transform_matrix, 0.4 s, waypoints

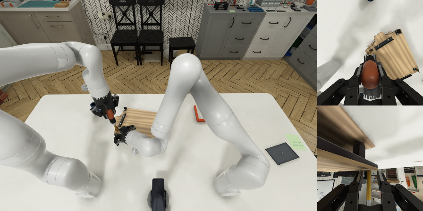R 307 210 867, 52 62 -58, -77 64 0, 34. L 331 234 1022, 0 1 -100, 70 -71 0, 34. Camera -84 -1 1581, 63 -1 -77, -1 -100 0
right matrix: -0.374 -0.766 0.523 0.307 -0.450 0.643 0.620 0.210 -0.811 -0.004 -0.585 0.867; gripper: 0.034
left matrix: 0.711 0.703 0.003 0.331 0.703 -0.711 0.009 0.234 0.009 -0.004 -1.000 1.022; gripper: 0.034

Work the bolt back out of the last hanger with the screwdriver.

right matrix: -0.377 -0.766 0.520 0.308 -0.451 0.642 0.620 0.210 -0.809 -0.001 -0.588 0.865; gripper: 0.033
left matrix: 0.712 0.703 0.000 0.332 0.703 -0.712 0.005 0.233 0.004 -0.004 -1.000 1.022; gripper: 0.000
